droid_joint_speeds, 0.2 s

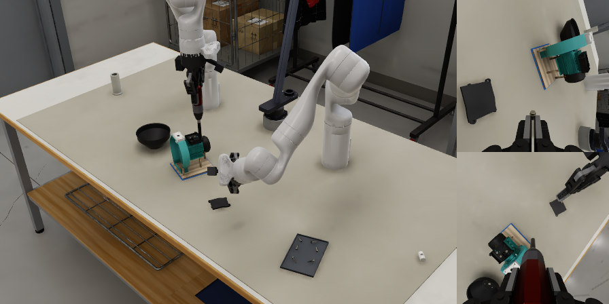R joints 33 42 -35 45 23 98 63, 459 80 340, -1 0 -100, 86 50 0, 30. L joints -34 57 -35 90 -19 67 56, 478 226 117, -28 -75 -60, -48 -43 76, 2. Camera 1416 1238 1095, -57 -61 -54, -71 70 -4

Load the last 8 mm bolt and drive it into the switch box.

[0.00, 0.00, 0.00, 0.00, 0.00, 0.00, 0.00, 0.77, -0.13, 0.28, -0.46, 0.02, 0.09, -0.10, 0.96, 1.00]
